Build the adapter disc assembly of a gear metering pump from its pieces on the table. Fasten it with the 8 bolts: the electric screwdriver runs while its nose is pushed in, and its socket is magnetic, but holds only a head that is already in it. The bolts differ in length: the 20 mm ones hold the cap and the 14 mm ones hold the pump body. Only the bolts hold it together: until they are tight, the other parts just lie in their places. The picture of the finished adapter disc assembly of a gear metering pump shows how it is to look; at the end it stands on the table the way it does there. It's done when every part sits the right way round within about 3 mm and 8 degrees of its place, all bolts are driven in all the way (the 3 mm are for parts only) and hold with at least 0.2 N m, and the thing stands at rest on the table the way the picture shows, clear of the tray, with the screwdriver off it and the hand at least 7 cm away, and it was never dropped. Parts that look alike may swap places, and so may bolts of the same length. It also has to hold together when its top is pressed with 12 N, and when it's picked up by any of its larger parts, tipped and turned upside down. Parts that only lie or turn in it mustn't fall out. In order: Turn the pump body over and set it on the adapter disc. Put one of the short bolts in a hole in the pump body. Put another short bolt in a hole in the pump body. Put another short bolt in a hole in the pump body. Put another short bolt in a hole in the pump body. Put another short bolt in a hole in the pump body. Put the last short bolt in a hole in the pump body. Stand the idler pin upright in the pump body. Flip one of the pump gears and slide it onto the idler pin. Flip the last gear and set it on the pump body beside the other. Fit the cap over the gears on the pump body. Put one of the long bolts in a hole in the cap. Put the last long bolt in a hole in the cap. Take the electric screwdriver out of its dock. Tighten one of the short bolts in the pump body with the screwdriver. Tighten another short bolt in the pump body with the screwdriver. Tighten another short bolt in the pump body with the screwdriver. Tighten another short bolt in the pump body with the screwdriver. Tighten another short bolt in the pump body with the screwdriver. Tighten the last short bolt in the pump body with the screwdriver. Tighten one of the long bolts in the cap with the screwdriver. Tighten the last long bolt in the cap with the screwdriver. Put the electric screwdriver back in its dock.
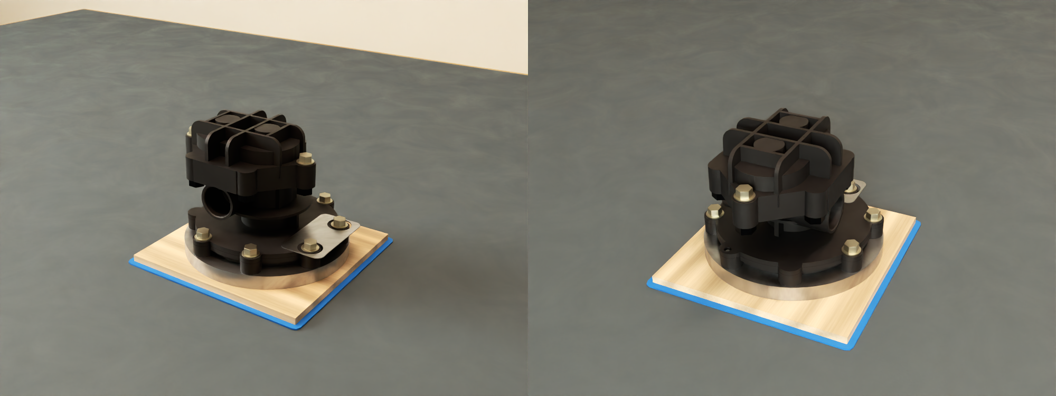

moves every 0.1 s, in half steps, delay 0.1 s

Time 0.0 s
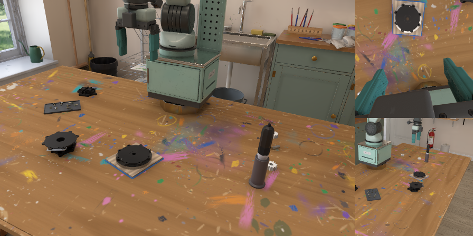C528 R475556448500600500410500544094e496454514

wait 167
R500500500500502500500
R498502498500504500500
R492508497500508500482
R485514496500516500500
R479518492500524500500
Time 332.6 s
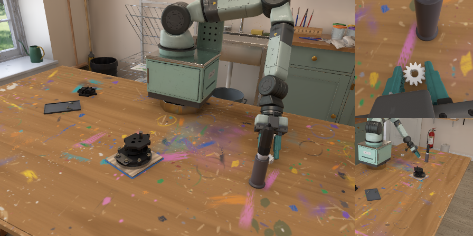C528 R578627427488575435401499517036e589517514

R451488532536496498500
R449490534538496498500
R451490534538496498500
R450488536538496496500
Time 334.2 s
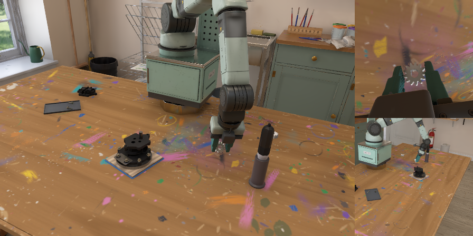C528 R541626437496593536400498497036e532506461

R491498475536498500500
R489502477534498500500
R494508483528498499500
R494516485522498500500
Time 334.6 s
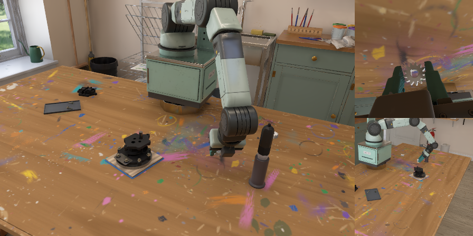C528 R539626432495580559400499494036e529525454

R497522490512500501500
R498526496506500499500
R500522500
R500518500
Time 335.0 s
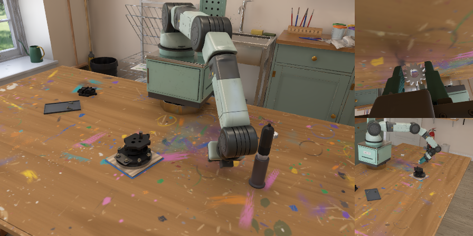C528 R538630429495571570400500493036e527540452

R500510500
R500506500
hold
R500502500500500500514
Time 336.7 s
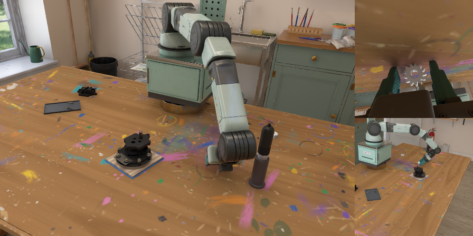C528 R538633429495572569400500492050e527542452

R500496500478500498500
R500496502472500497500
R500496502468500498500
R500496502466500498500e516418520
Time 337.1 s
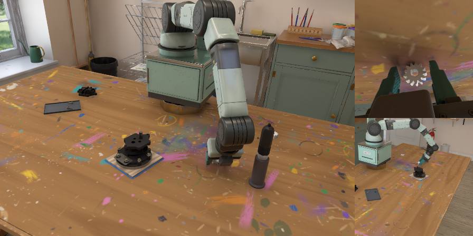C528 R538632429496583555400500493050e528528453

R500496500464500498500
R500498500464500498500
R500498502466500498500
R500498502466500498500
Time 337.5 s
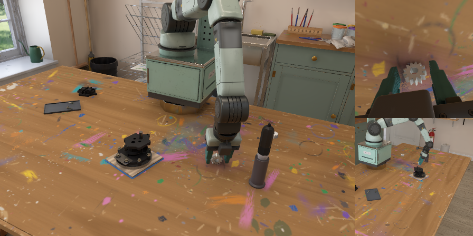C528 R538632429498595531400500493050e531511458

R500498500466500498500
R502498502466500498500
R500498502466500498500
R500498500466500498500
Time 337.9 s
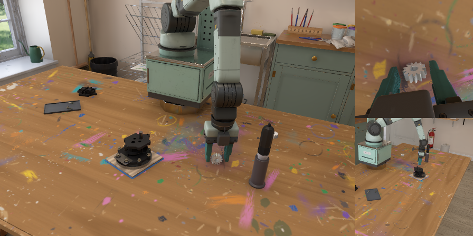C528 R538632430499600508400500493050e532501463

R500500500466500498500
R498502502466500498500
R498500502466500498500
R500500502466500498500
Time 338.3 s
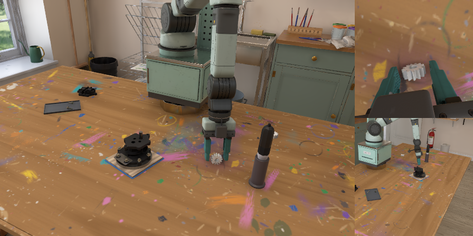C528 R537632430501598479400500493050e533496466

R500502502466500498500
R500502502466500498500
R498502502464500498500
R498502500464500498500
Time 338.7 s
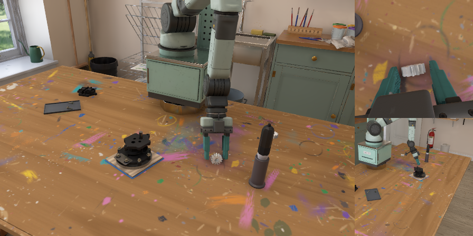C528 R537632431503589454400500493050e535498466

R500502502466500498500
R502502502470500497500
R500500500476500499500
R500500500484500498500
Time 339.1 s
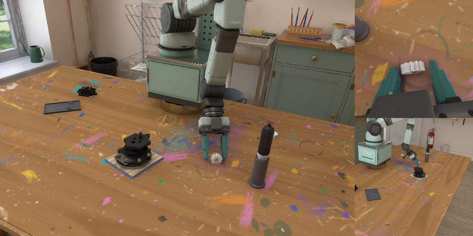C528 R537632431504575434400500493050e539506463

R500500500490500499500
hold
hold
R500500500
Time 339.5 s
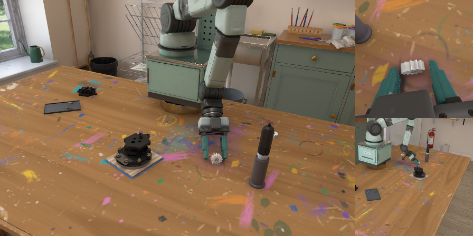C528 R537632431505571429400500493050e541510463

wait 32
R502502498
R502504498500500500460
R500502500500500500460
R500500500500500500460
hold
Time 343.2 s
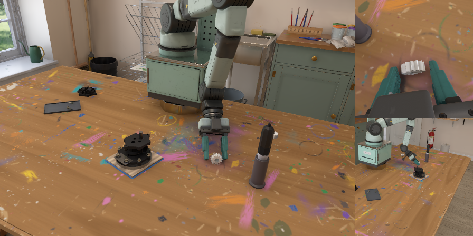C528 R537633431505571429400500493049e541510463

R500500500500500500490
R500500500500500500490
R500500500500500500490
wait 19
R500498502
R500494502
R500490500
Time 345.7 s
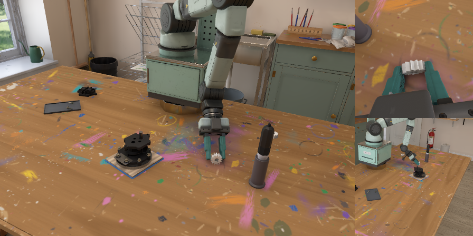C528 R537633431505571429400500493036e541510463

R496480500502500500500
R490472501506500501500
R484468502512498503500
R476468505519498504500
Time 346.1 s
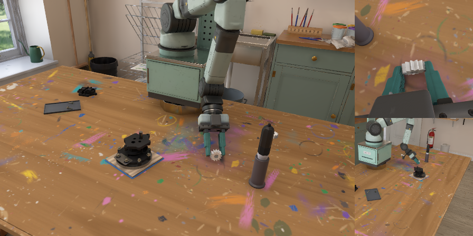C528 R536628431505572431400500493036e540505464

R466470506525498503500
R458474507531496505500
R455478509535494504500
R453482511535494504500
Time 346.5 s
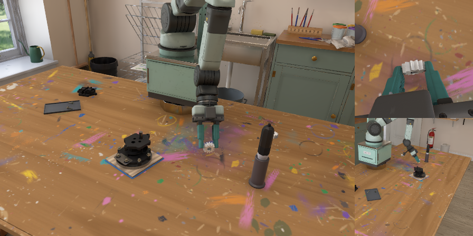C528 R529622432504583445400498491036e530492468

R451482511537494504500
R451482511537494504500
R451480513537494504500
R453480515537494504500
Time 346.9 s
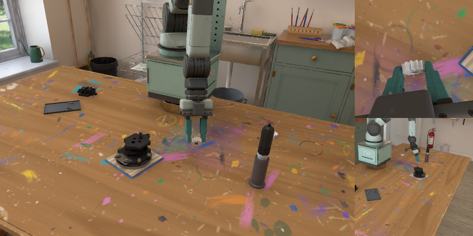C528 R519618435503595469401498485036e517483471

R455478515535494504500
R451474513536494502500
R451474513536494502500
R453476511536494502500
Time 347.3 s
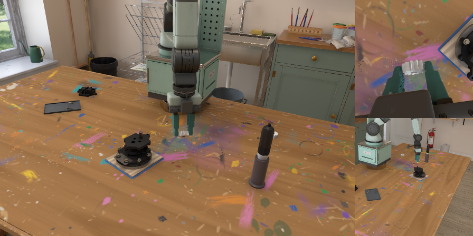C528 R509613438501600496402500480036e504479473

R455478511536494502500
R453480509534494500500
R454484505534494500500
R452490503536494500500
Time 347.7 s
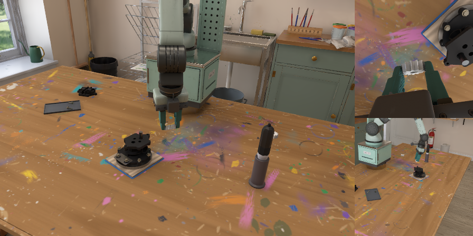C528 R498608440500598522403505476036e496482471

R452492499538494500500
R451494497536494500500
R449496498536494500500
R452498499536496500500
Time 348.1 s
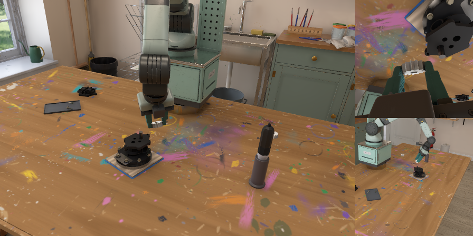C528 R488605440498588548404512474036e491492465

R458502499532496498500
R466506500526496499500
R474508501520496500500
R480508500514498500500
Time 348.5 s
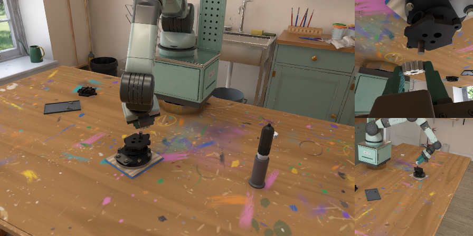C528 R478606439497574567405519475036e487505458

R488508499508498499500
hold
R500502498500500500500
R500502500
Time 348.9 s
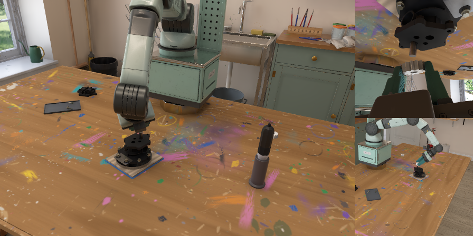C528 R475607439497569572406522475036e486511456

hold
R500500500
hold
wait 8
R500504500500502500500
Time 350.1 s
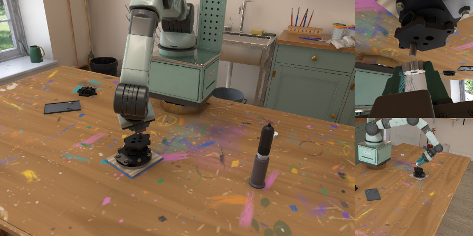C528 R476607439497569572406521475036e486511456

R500508502500504500500
R498510502500506500500
R498508502500506500500
R500508500
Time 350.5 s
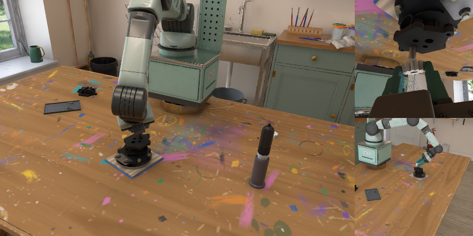C528 R475609440499569572405521478036e486512456

R502506500
R502504500
R502502502
R504502502
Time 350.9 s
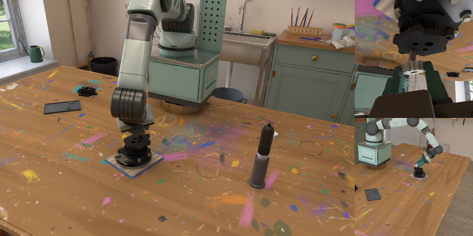C528 R476610440500569572405521479036e485513456

R506500499
R504500500497500508500
R502502502496500515500
R500502502496500517500
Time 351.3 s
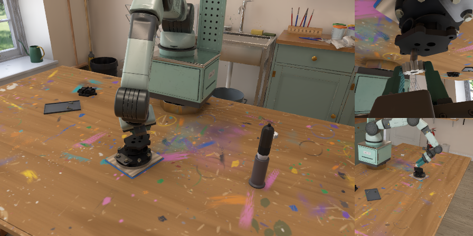C528 R477610440497570571404517479036e487512456

R502502500496500519500
R500502500496500519500
R500504500496500517500
R500506500497500510500
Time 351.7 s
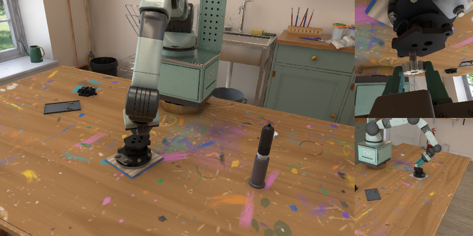C528 R477611440488571569402504479036e492510455

R500506500
R500508500
R500508498
R500510500
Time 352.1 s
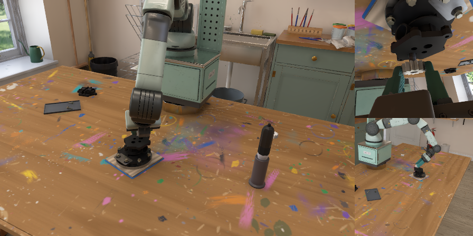C528 R477612440485571569402500479036e493511455

R498510500
R500508500
R500508500
R500510500
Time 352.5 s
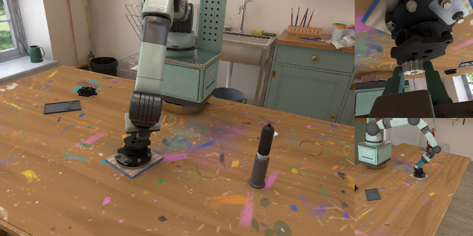C528 R477614440485571569402500479036e493512454

R500508500
R500506500
R500504500
hold
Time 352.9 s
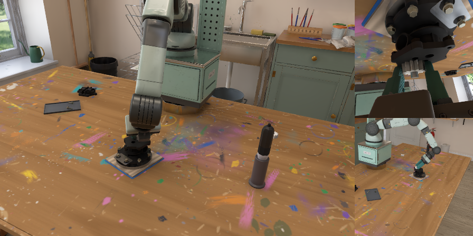C528 R477616440485571569402500479036e493514454

hold
hold
hold
R500500500500500500516
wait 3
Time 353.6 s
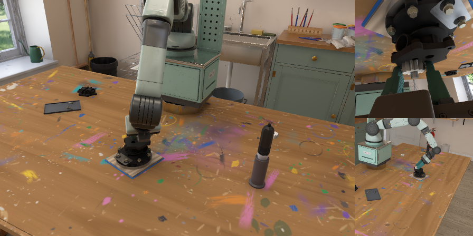C528 R477616440485571569402500479046e493514454

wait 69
R500498500
R500494500
R502488500
R508478501498502500500
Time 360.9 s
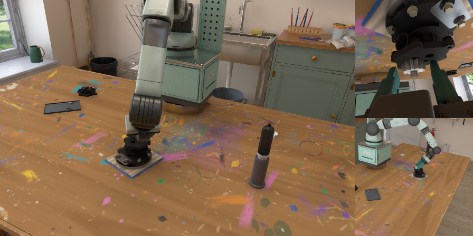C528 R477616440485571569402500479052e493513454

R521470506494504503504
R537466508490506505500
R556466512485510506500
R576470518479514506500
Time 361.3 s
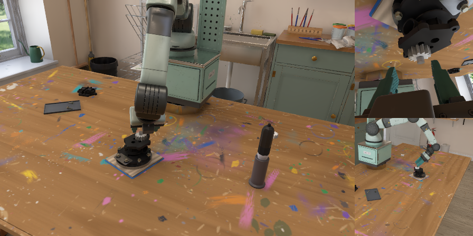C528 R481610441486574566402498481056e496506457

R587476523475518509500
R596480528473520509500
R596482530475522507500
R594484530474522505500
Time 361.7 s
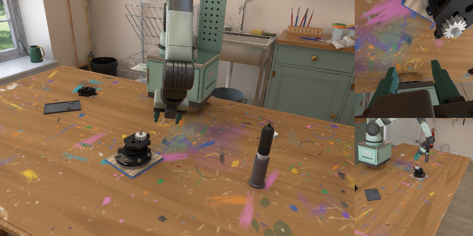C528 R500604446488584553401489495056e506490465

R592486532474522505500
R590490534474522505500
R590498532476524505500
R588506529480524504500
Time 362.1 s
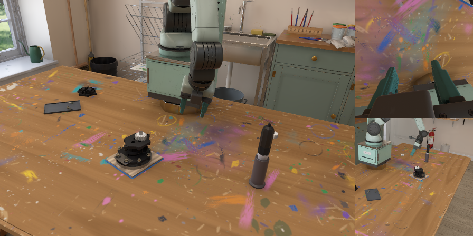C528 R520601453492593537402486514056e516478475

R590516530482524504500
R588526529484524504500
R590536530484524502500
R588538529486524502500
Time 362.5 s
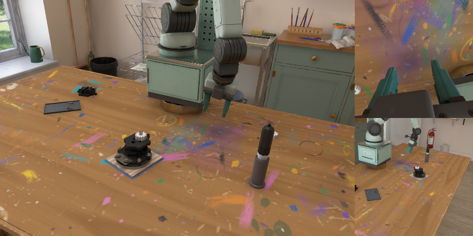C528 R539605460494597525407486534056e529476481

R592538528486524502500
R589536524488524501500
R593534524488524499500
R593534522488524499500
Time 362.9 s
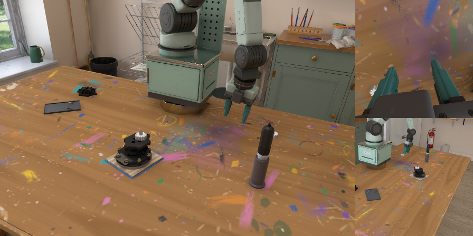C528 R559613466496599516415488552056e544480485

R591534520488522499500
R591530520488522499500
R587528521490522499500
R581530519490520497500
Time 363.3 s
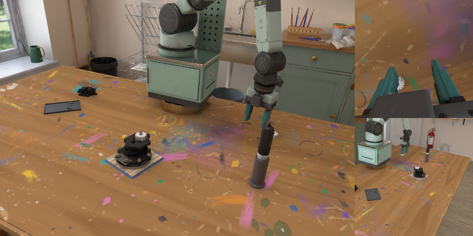C528 R580621471498600507426494567056e561487492

R566528515492516497500
R552524514494510499500
R533518510496506498500
R517512504498504500500
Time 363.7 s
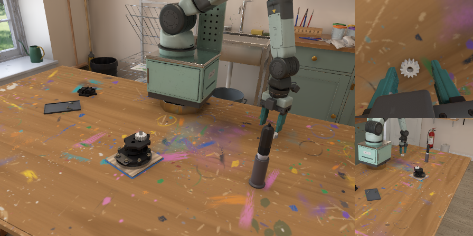C528 R595627475500600501435499576056e572494500

R506508501
hold
R500500500
hold
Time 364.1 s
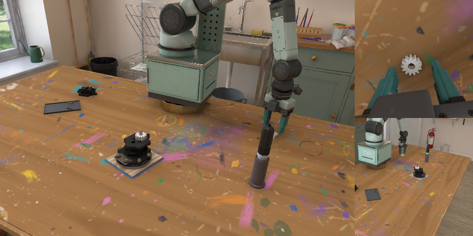C528 R597629476500600500436499577056e574496501

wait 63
Re488498483
Re479496470
Re479496470
R500500500e481498474
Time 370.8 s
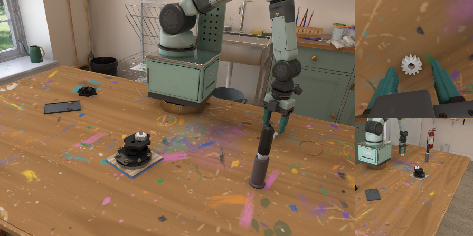C528 R597629476499600500436499577056e572495498

Re481500474
Re481500474
Re479500472
Re479502472
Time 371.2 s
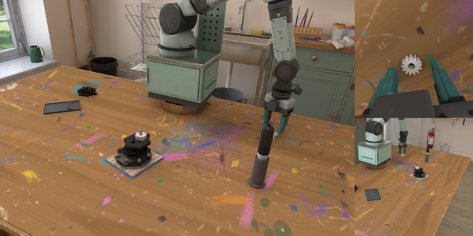C528 R597628476500600500436499577056e568495492

Re479504472
R500500500498500500500e486504479
R500500500496500502500
R500502500493498507500
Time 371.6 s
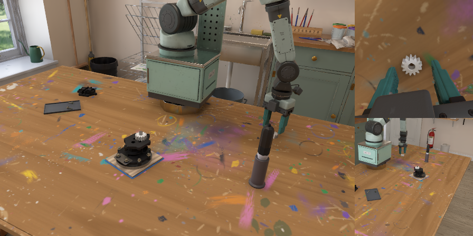C528 R597628476499600500436500577056e564496487

R500504500487496511500
R500504498482494516500
R500504498478494521500
R500504498477494525500
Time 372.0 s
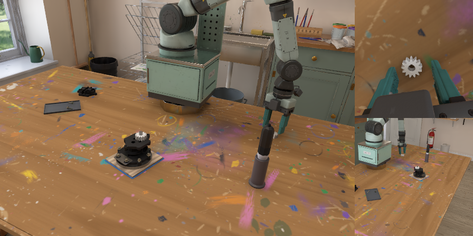C528 R596629475491599490434502575056e571497495

R500504496475494525500
R502504496475494525500
R502502498475494525500
R500502498475494527500
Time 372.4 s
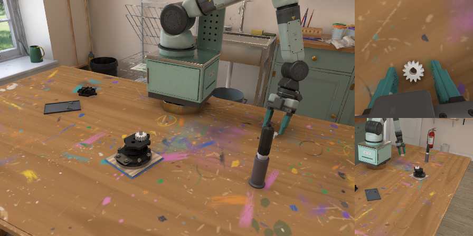C528 R597630475475593472430503572056e583502511

R500500498475494527500
R502500498477496525500e526544539
R502504498480496522500e518542518
R500508498486496518500e513538507
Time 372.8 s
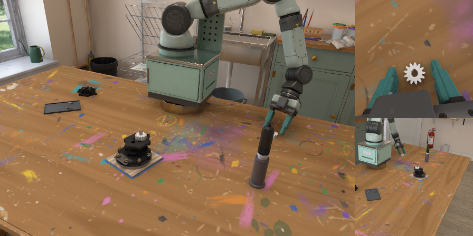C528 R597630474461581457427502569056e590511523

R498512500489498511500
R500510500e506520499
R500508500498500502500
hold
